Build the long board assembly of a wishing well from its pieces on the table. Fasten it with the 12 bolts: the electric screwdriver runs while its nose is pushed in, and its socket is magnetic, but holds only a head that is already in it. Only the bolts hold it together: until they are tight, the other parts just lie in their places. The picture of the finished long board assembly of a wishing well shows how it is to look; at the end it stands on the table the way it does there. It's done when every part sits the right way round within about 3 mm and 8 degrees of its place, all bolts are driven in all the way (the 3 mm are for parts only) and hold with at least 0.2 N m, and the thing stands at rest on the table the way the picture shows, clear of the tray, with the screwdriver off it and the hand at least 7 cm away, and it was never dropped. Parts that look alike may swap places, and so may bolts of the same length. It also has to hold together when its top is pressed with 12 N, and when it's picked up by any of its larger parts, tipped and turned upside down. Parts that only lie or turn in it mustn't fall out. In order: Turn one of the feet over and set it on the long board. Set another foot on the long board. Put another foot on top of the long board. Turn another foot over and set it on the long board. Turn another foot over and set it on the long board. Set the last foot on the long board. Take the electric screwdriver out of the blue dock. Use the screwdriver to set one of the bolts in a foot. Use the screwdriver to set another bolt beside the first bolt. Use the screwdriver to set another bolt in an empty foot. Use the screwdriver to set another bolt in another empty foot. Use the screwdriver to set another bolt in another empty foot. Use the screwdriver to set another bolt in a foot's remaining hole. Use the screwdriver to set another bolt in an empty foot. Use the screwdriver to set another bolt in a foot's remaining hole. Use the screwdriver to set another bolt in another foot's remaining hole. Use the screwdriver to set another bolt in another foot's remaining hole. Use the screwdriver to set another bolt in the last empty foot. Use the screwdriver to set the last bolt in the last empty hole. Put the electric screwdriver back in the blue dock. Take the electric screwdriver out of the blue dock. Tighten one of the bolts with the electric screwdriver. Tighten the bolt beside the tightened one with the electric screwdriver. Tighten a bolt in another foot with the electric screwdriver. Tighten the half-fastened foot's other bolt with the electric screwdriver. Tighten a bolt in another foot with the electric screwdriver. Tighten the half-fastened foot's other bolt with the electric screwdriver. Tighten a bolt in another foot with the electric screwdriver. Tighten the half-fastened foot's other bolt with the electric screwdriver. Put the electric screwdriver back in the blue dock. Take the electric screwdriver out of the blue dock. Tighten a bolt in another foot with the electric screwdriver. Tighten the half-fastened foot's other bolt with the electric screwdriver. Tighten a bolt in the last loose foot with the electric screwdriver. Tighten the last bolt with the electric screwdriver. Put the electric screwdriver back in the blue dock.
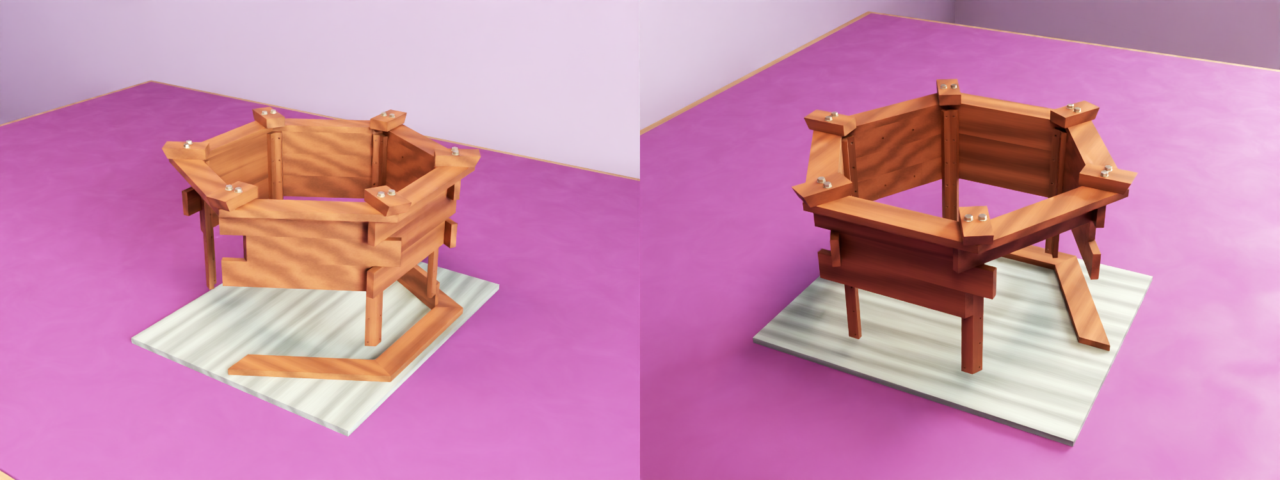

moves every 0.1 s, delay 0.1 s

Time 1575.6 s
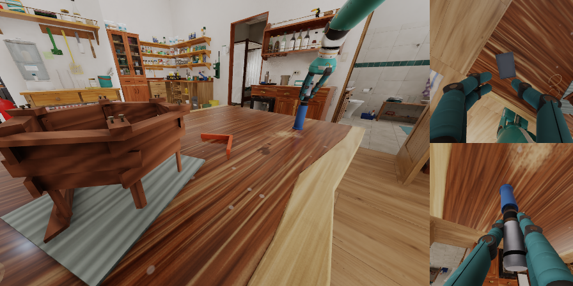C526 R605517418508594532403500522022t500498653i512536658m488538657e584448328 L351486189500600500520500598033t500526646i512476647m488476646e398447134 E456525

R496502502t500551467i500465496m500467497
R496495503t500554463i500466496m500464496
R496487503i500464495m500460495
R497476503t500555462i500460494m500459494e499492499
R498468502t500556461i500457493m500455493
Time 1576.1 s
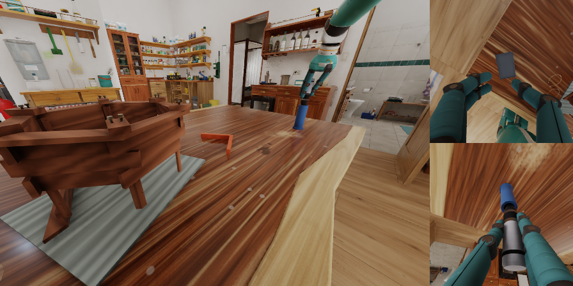C526 R605514419508595532402501522021t500498653i512536658m488537658e584447328 L351486189500600500520500598033t500526646i512476647m488476646e398447134 E456525

R497464502t500557460i500454491m500453492
R497464503i500451490m500449490
R497467503t500559457i500450488m500448489
R497475502i500448487m500446487e491511506
R497480501t500561456i500446485m500446486
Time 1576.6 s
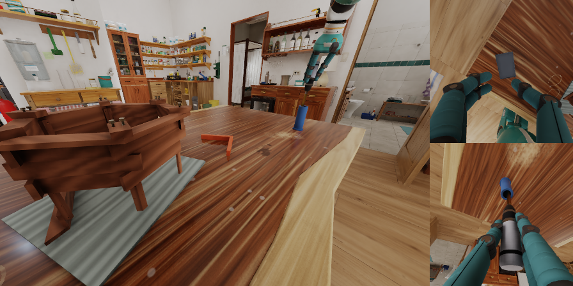C526 R605497419508594532403501522020t500496654i512533658m488533658e581446328 L351486189500600500520500598033t500526646i512476647m488476646e398448134 E456525

R497483500i500444483m500446486
Rt500562454i500442482m500446485
Rt500562455i500442481m500446485
R498499501t500564452i500442481m500446484
Rm500445483
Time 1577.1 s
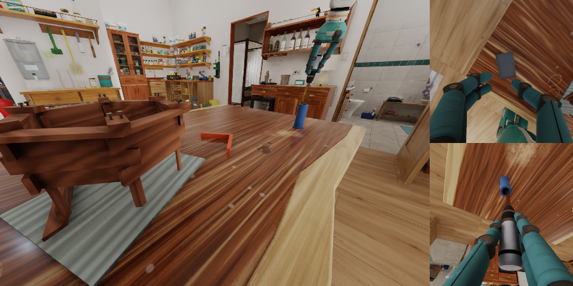C526 R605490419508594532403501522020t500494654i512531658m488531658e579446330 L351485189500600500520500598033t500526646i512476647m488476646e398446134 E456525

R499498501m500445483
Rt500565451m500444482
Rt500565450
Rm500443481
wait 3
Rm500443480
hold
hold
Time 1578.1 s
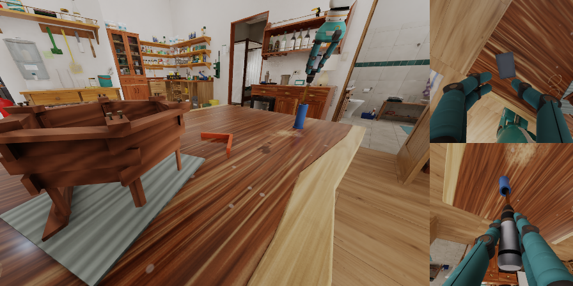C526 R604490419508594532402500522020t500493654i512530658m488529658e579446330 L351485189500600500520500598033t500526646i512476647m488476646e398446134 E456525

hold
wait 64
R500497500
R500494498e507487495
R499492496e512479490
R499489494
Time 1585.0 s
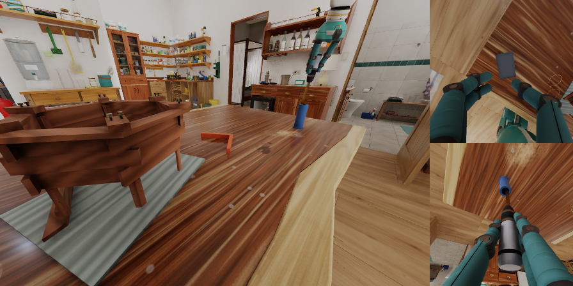C526 R605490419507594532403500522019t500493654i512530658m488529658e580445329 L351486189500600500520500598033t500526646i512476647m488476646e398447134 E456525

R499491493
R499490494e514488489
R499493493
R498494493
R496493494e505490492
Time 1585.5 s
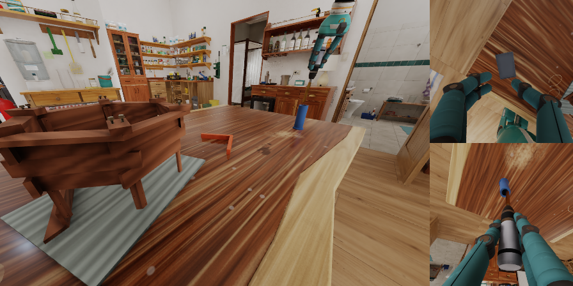C526 R604486416507594532403500522019t500493654i512530658m488529658e588438323 L351486189501600500520500598033t500526646i512476647m488476646e398447134 E456525

R497494494
R499494496
hold
hold
hold
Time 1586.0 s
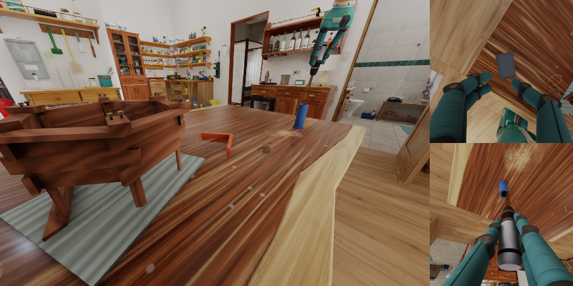C526 R603483414507594532403500522019t500493654i512530658m488529658e589433321 L351485189500600500520500598033t500526646i512476647m488476646e398446134 E456525

hold
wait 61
E509500
E533500
E564500
E588500
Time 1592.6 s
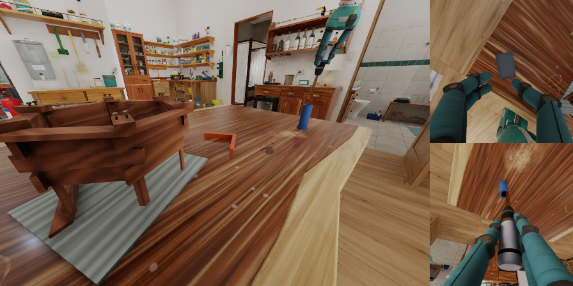C526 R611483409508594532404499526019t500493654i512530658m488529658e593433317 L350485195500600500524500597033t500526646i512476647m488476646e394446139 E458525

E596500
E582500
E552500
hold
hold
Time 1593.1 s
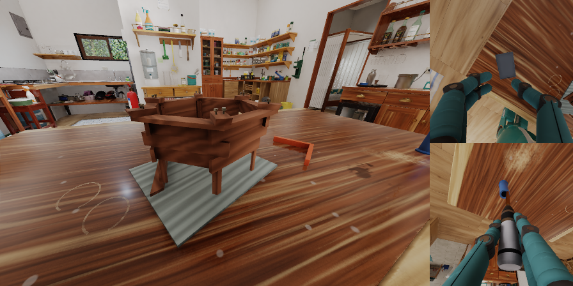C526 R678483345521594526423499564019t500493654i512530658m488529658e623433269 L351485261500600500563500578033t500526646i512476647m488476646e368446191 E483525

hold
hold
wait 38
R499494500
R496484500500498501500
R487476502500495504500
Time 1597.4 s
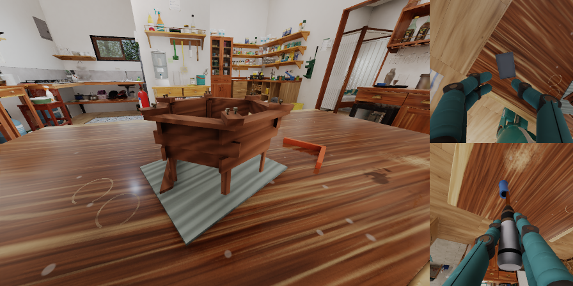C526 R682482340522594525426499567019t500493654i512530658m488529658e624433265 L352485266500600500565500576033t500526646i512476647m488476646e367446195 E485525

R473474506499492508500
R460479509498489511500
R453489511498486511500
R451495511498484511500
R450497510499484511500
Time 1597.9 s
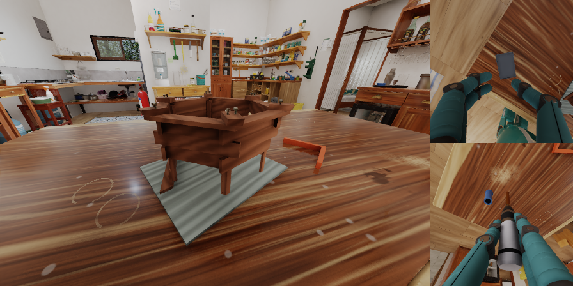C526 R665472343504597525416490553019t500493654i512530658m488529658e620431269 L352485266500600500565500576033t500526646i512476647m488476646e367446195 E485525

R449498510499484510500
R450497510500484508500
R450498509500484507500e499498499
R448498508501483507500
R449499506501483507500
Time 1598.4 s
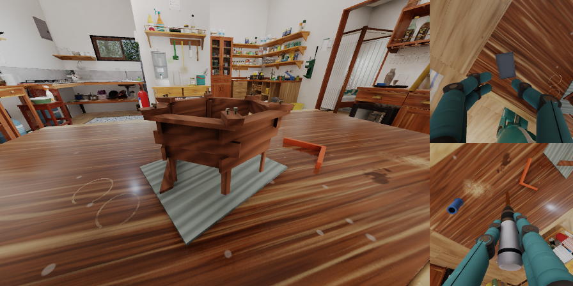C526 R637470349481596520406476526019t500493654i512530658m488529658e619428269 L352485266500600500565500576033t500526646i512476647m488476646e367446195 E485525

R449498506501483506500
R449498505502483505500
R447497503503482505500
R448495501503482504500
R448494500503481503500
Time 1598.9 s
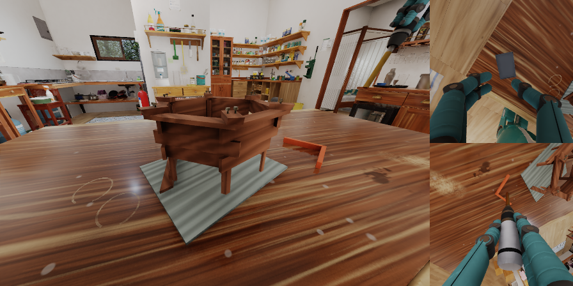C526 R608470351466593514406466494019t500493654i512530658m488529658e616426270 L352484266500600500565500576033t500526646i512476647m488476646e367446195 E485525

R448494498504481502500
R449494495505481502500
R448492491505480501500
R449491488506479500500
R449490486507479500500
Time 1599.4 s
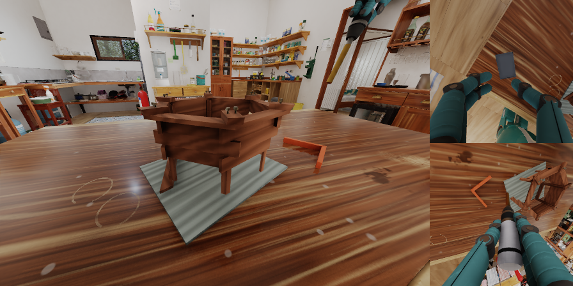C526 R579467348459591507416466458019t500493654i512530658m488529658e612421270 L352484266500600500565500576033t500526646i512476647m488476646e367446195 E485525

R451489484507479499500
R453488482508478498500e493492498
R454488478510477497500
R455488475511477496500
R457489472512477495500
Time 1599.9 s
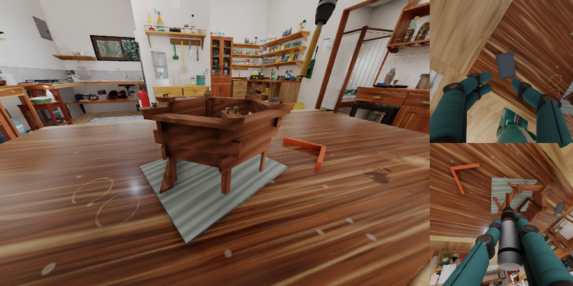C526 R553461339461592504440478423019t500493654i512530658m488529658e607415269 L352484266500600500565500576033t500526646i512476647m488476646e367446195 E485525

R462492472512478494500
R469496474511481494500
R476503477510484495500
R483512482508487496500
R490516488505492498500
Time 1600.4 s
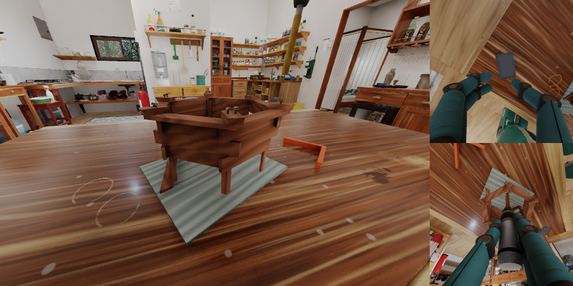C526 R534459324468594511472502404019t500493654i512529658m488529658e604410264 L352485266500600500565500576033t500526646i512476647m488476646e367446195 E485525

R496516495502496499500
R499511499
R500505500
hold
hold
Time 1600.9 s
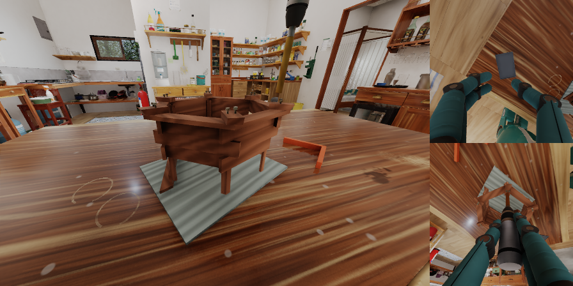C526 R531466321470594513480507402019t500493654i512529658m488529658e605410264 L352485266500600500565500576033t500526646i512476647m488476646e367446195 E485525

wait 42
R501500500
R505501501
R507502501
R505504500
R502504500
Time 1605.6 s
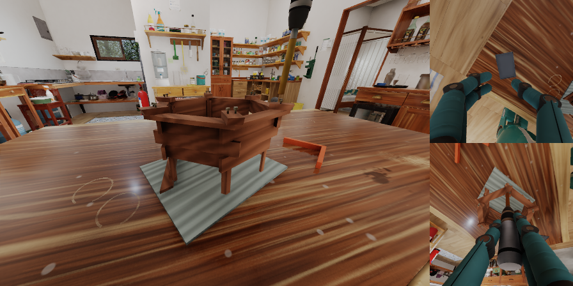C526 R533467322470594513480507402019t500493654i512529658m488529658e606411264 L352485266500600500565500576033t500526646i512476647m488476646e367446195 E485525

R500504500
R499504500
R500505500
R500506500
R500508500
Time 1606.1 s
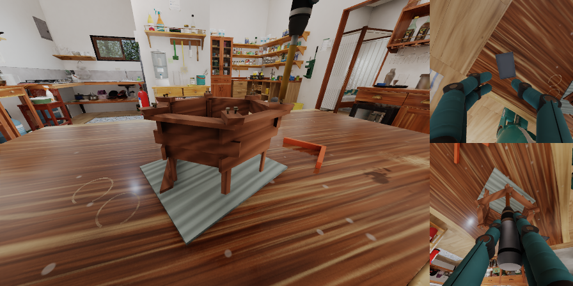C526 R533469322470594513480507402019t500493654i512530658m488529658e607412264 L352485266500600500565500576033t500526646i512476647m488476646e367446195 E485525

R500508500
R500507500
hold
R501505500
hold
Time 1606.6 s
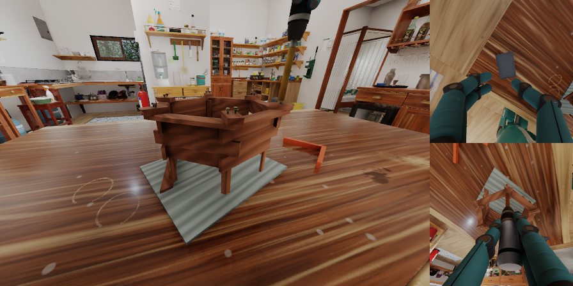C526 R533470322469594513480507402019t500493654i512529658m488529658e607412265 L352485266500600500565500576033t500526646i512476647m488476646e367446195 E485525

hold
R500505500
hold
hold
R501505500
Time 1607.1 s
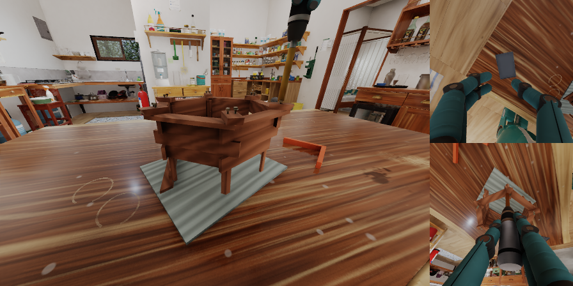C526 R533470322469594513480507402019t500493654i512529658m488529658e607412265 L352485266500600500565500576033t500526646i512476647m488476646e367446195 E485525

hold
hold
hold
R501505500
hold
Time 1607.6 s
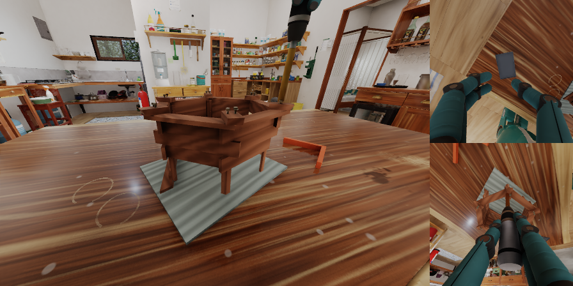C526 R533470322469594513480507402019t500493654i512529658m488529658e607412265 L352485266500600500565500576033t500526646i512476647m488476646e367446195 E485525

R500506500
hold
hold
R501505500
hold
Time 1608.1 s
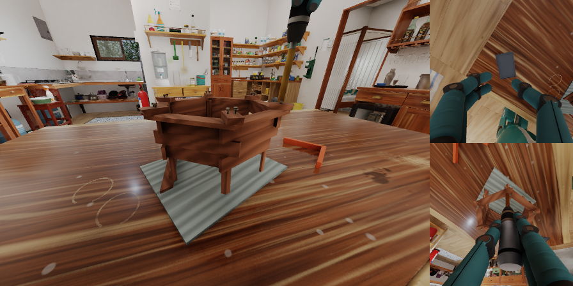C526 R533471322469594513480507402019t500493654i512529658m488529658e607412265 L352485266500600500565500576033t500526646i512476647m488476646e367446195 E485525

Re503504503
hold
hold
R500505500
hold
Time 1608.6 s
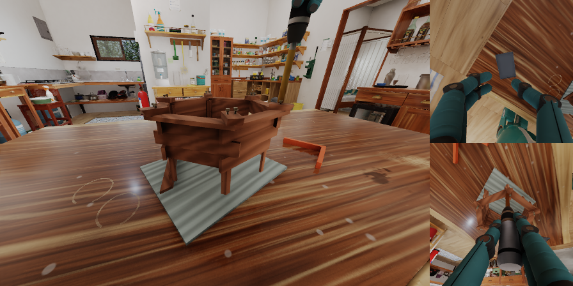C526 R533471322470594513480507402019t500493654i512529658m488529658e608413265 L352485266500600500565500576033t500526646i512476647m488476646e367446195 E485525

R500506500t501565450
Rt501566450
Rt501565450
Rt501566450
Rt501565450
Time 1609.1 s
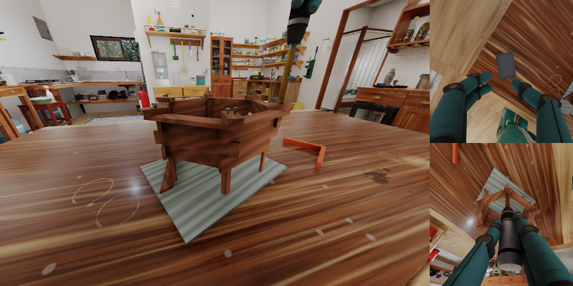C526 R533471322470594513480507402019t500493654i512529658m488529658e608413266 L352485266500600500565500576033t500526646i512476647m488476646e367446195 E485525

Rt501566450
hold
hold
hold
Rt501566450
